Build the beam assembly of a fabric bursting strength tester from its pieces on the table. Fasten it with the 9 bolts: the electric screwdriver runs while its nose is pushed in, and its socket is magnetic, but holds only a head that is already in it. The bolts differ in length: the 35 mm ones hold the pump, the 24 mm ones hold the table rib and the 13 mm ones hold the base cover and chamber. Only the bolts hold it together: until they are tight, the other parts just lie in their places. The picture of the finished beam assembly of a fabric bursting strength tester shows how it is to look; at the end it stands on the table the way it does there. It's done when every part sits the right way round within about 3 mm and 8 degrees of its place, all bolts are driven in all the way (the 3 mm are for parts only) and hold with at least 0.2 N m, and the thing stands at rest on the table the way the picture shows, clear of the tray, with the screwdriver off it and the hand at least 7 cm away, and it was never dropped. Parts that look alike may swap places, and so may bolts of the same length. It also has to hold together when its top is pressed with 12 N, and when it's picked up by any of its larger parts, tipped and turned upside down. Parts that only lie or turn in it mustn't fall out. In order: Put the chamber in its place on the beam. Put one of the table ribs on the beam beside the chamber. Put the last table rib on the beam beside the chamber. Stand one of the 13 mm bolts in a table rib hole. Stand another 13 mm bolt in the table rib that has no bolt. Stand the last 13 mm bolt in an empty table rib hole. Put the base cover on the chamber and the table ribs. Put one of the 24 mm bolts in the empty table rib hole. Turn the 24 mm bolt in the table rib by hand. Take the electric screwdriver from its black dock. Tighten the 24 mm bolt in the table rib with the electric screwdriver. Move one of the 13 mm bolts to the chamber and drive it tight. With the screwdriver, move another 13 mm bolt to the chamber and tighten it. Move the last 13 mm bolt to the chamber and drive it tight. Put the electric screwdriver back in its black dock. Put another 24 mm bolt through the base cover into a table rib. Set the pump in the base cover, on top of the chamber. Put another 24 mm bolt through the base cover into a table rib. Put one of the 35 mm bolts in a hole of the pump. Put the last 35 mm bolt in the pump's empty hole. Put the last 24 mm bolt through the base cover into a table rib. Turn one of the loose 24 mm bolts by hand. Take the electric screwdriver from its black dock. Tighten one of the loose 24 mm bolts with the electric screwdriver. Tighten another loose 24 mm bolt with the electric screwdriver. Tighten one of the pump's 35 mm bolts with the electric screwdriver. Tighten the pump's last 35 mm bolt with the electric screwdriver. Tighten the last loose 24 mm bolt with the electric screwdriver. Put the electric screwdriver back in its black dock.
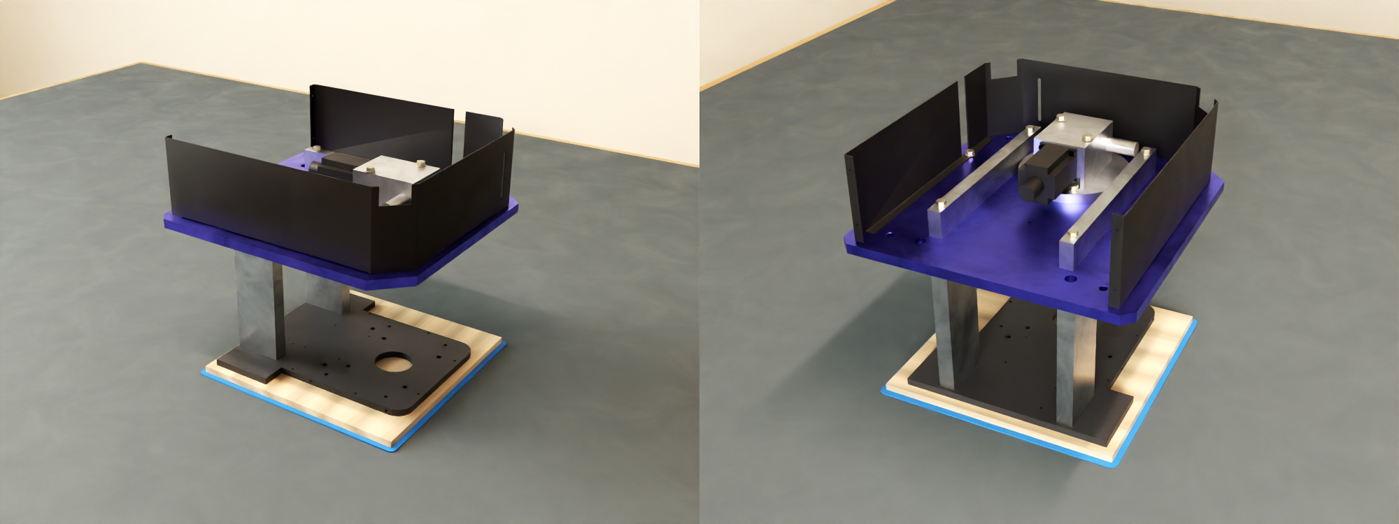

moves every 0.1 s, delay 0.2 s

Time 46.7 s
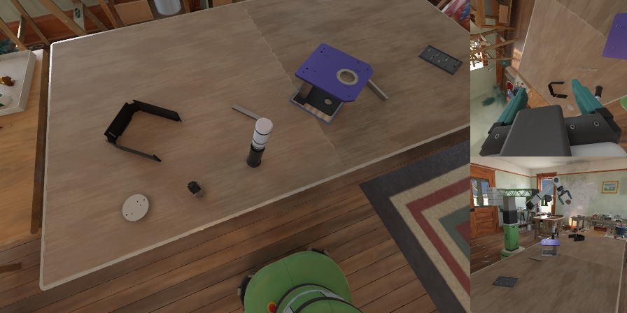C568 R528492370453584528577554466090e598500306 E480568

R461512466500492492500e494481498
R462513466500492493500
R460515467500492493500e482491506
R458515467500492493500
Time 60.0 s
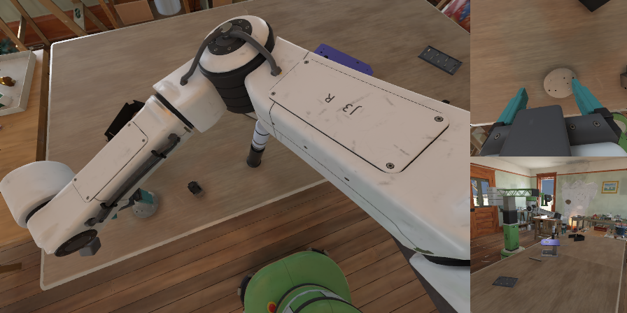C568 R426619262500600500592500539090e500539300 E480568

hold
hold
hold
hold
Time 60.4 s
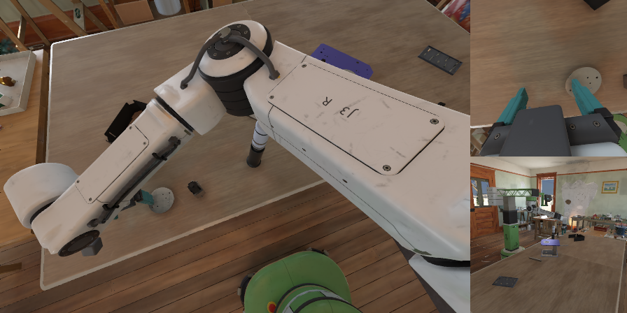C568 R426620262500600500592500539090e500540300 E480568

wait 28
R500499500
R501494500
R503489501
R512484503500501500500e509488510
R523482506
R534488509500502500500
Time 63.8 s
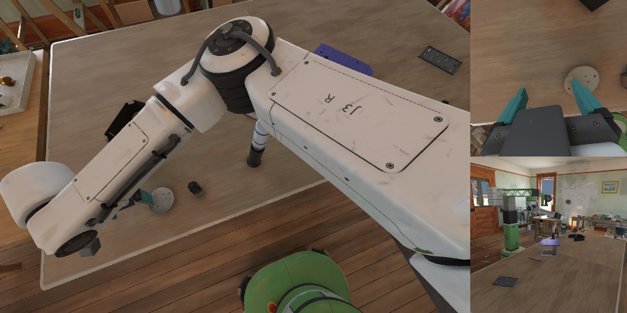C568 R427617262500600500592500539090e502537302 E480568

R537499510
R528511508
R516517504500501499500e512507504
R507514501
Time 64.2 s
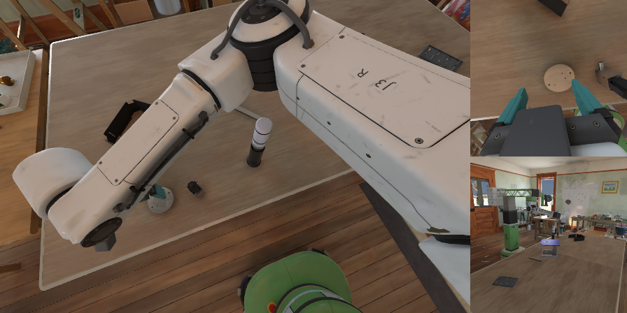C568 R441614266500600500593500537090e514536309 E480568

R502508501
R500505501
R500504501
hold
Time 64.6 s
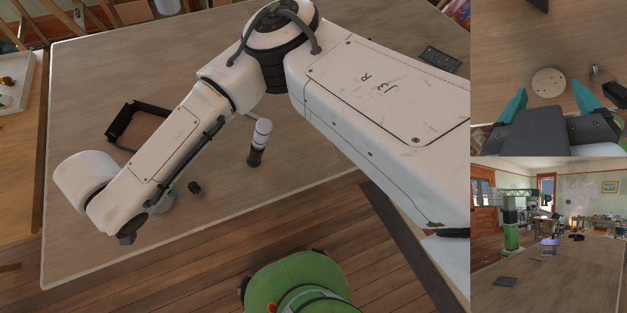C568 R443619267500600500593500536090e515539309 E480568

hold
hold
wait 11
R500503499
R500507499
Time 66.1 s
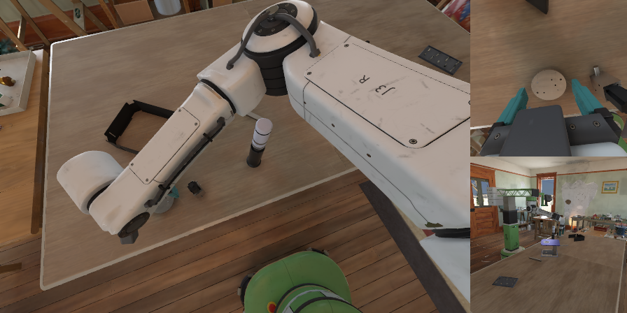C568 R443620267500600500593500536090e515539309 E480568

R500509499
R500508500
R501505500
R501502500500500501500
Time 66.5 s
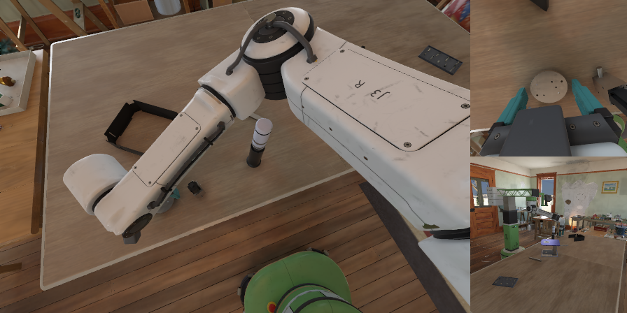C568 R443623267501600500593499536090e514541308 E480568

R500500500
R500500500500500500460
R500499500500500500460
R500499500500500500460
hold
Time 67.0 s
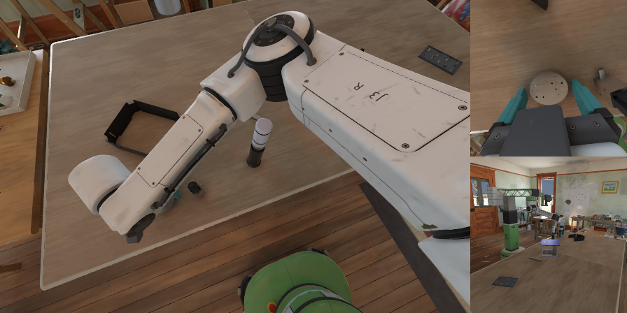C568 R443624267500600500593500536090e515542309 E480568

R500500500500500500460
R500500500500500500490
R500500500500500500490
R500500500500500500490
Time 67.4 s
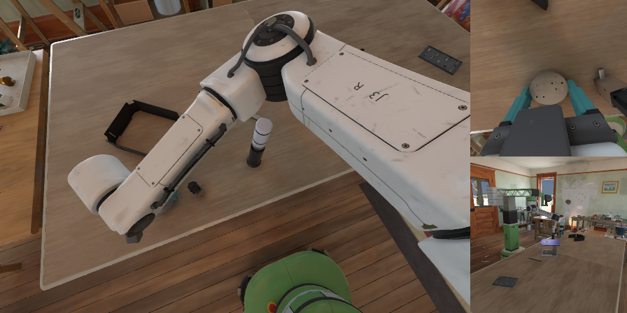C568 R443624267500600500593500536073e515542309 E480568

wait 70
R500498500
R500493499
R500485500e499488503
R501472501
R503459503500501500500
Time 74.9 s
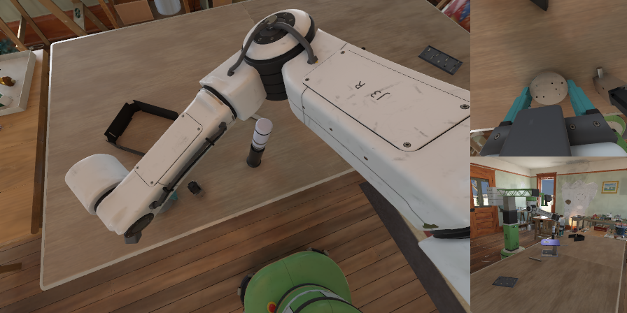C568 R443621267500600500593500536073e515539309 E480568

R506450504500503500500e508470509
R508446504500505500500
R510446503500506499500
R512448506500508499500e513468507
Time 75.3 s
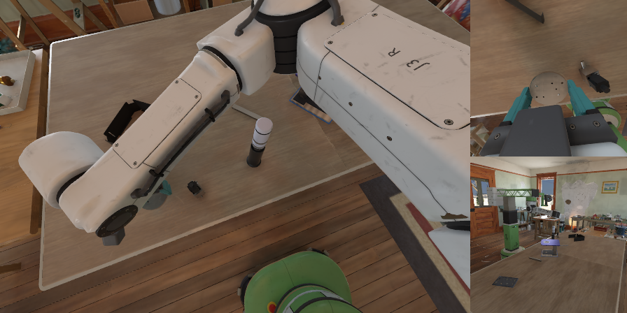C568 R445600268499600500595501532073e518527313 E480568

R515449509500509499500
R519450513500509500500
R525454518500509500500e532471508
R530460521500509499500
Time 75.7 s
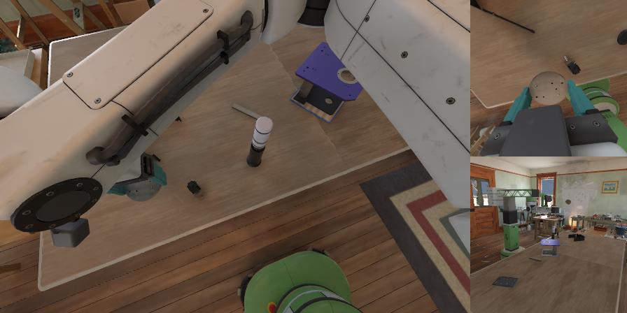C568 R452578272499600501598500521073e526514316 E480568

R535468522499508499500
R540476523499508500500
R544484527500509500500e555489503
R545492529500509499500
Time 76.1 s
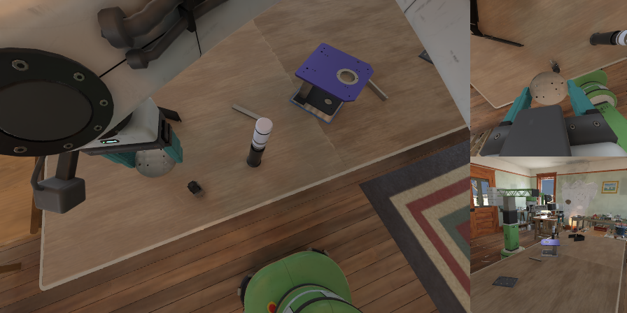C568 R466565281499600500600501508073e544506319 E480568

R546499530500509499500
R546503530500509500500
R546504530500509500500e557503490
R546503529500508500500
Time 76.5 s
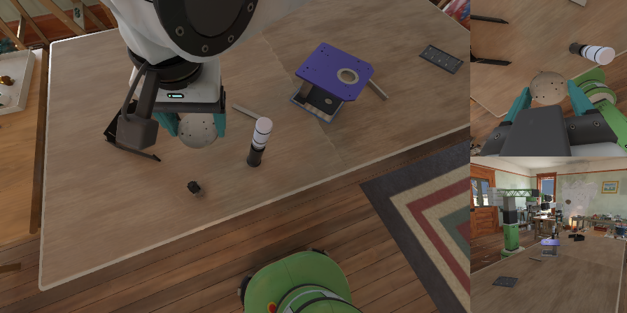C568 R488563295499600500600501493073e569506318 E480568

R546504528500508499500
R546504527500509499500
R546504528500509500500
R545503530501508500500e544503476
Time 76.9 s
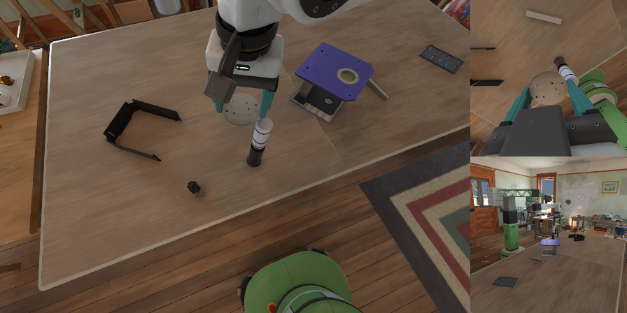C568 R506565306500600500598500482073e592508311 E480568

R545502530500508500500
R546501529500509499500
R546501530500509499500
R545502530500509500500e529502477
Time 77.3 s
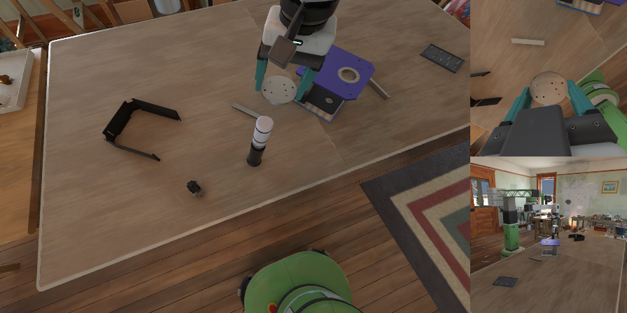C568 R525565319500600500595500470073e610509300 E480568

R546503529501509500500
R547503528501508499500
R545504526500508499500
R544502526500509500500
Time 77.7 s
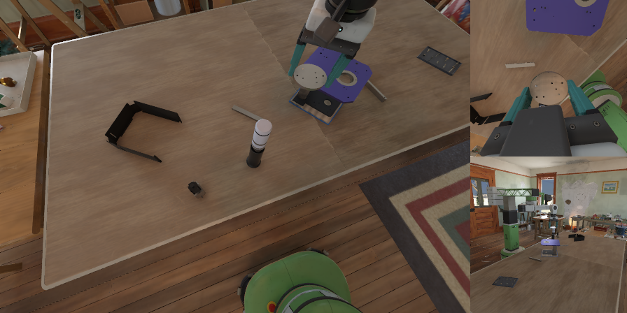C568 R548569333500600500590500457073e621513290 E480568

R545505527501509500500e514503484
R546509528501508500500
R546514527500508500500
R544519526500508500500
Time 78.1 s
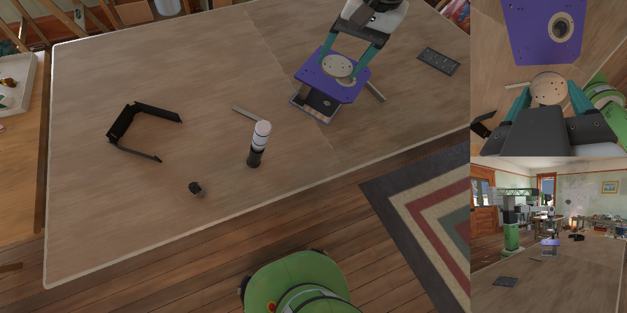C568 R565574343500600500585500447073e627518283 E480568

R539524526500506499500
R533529523501504499500e500513500
R522531516
R512527509501501500500
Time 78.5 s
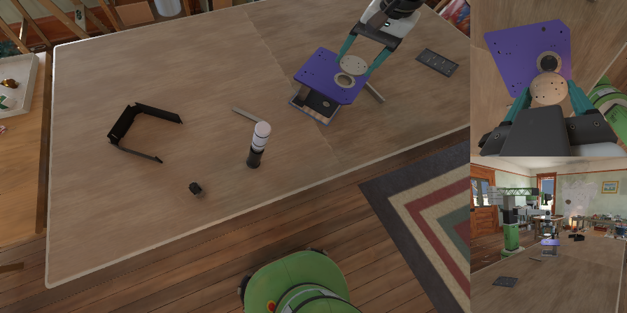C568 R582583354500600500579500439073e629523281 E480568

R504518504
R500511502
R499506501
R499504501
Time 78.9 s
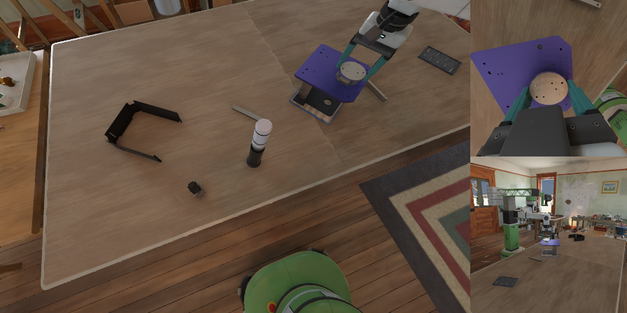C568 R585591357500600500579500438073e628527281 E480568

R499502500
hold
hold
hold
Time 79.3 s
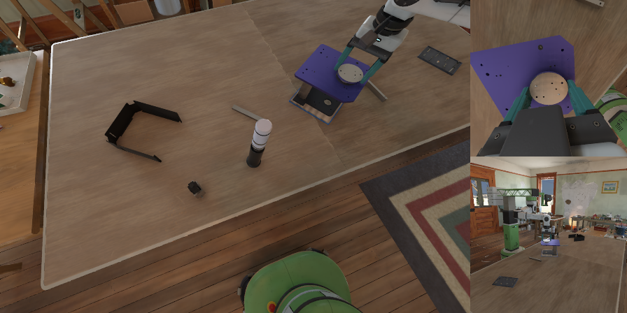C568 R585592357500600500579500438073e628528282 E480568

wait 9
R500500500500500499500
R500501500502500498500
R500502501503500497500
R500502500503500498500
R501502500503500498500
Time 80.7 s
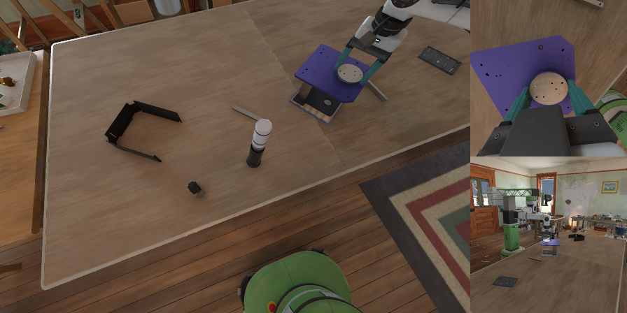C568 R585593357502600503579500438073e628528282 E480568

R501501500
hold
R500501500
R499501499
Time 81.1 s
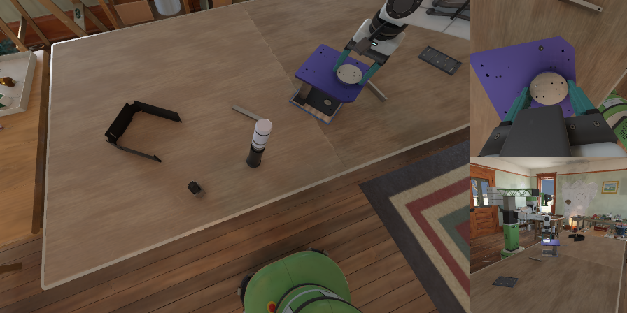C568 R585593357504600505579500438073e629528281 E480568

hold
R498501498499500501500
R499501498498500502500
R500501499497500503500
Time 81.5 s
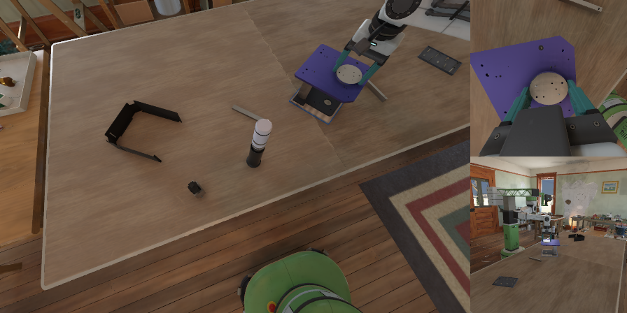C568 R585593357504600505579500438073e629528281 E480568

R500501500496500503500
R500501500497500502500
R500501500498500501500
R500501500
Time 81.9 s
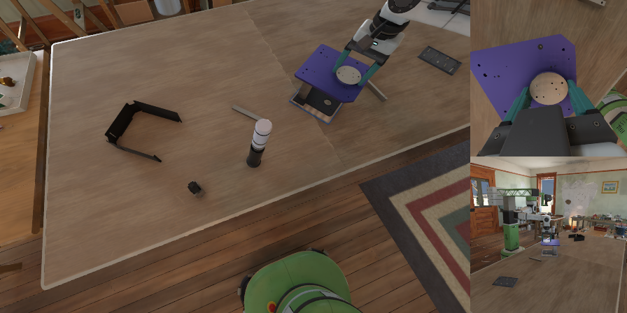C568 R585594357500600500579500438073e628529282 E480568

R500502500
R501502500
R501502500e501498500
R501502499
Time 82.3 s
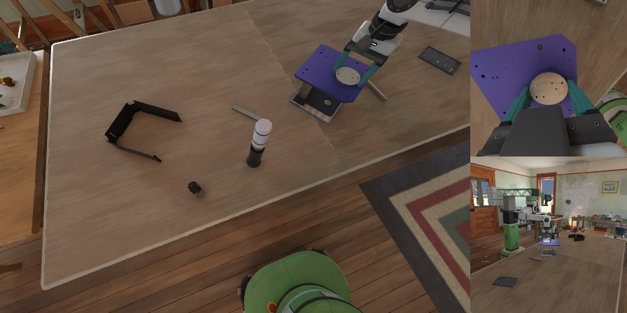C568 R585595357500600500579500438073e628530282 E480568

hold
R501501499
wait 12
R501501499500500500514
R501501499500500500511
hold
hold
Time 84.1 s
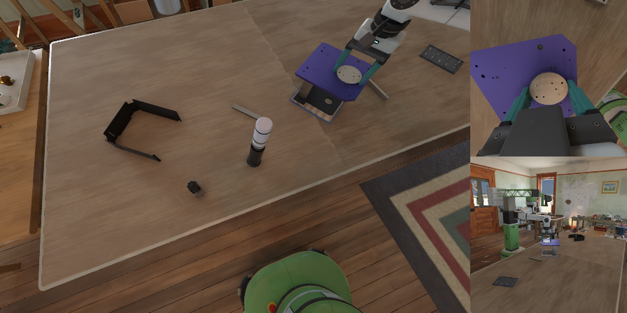C568 R585593357500600500579500438073e628527282 E480568

hold
hold
R500500500
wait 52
R500499500
R499494500
R496489500
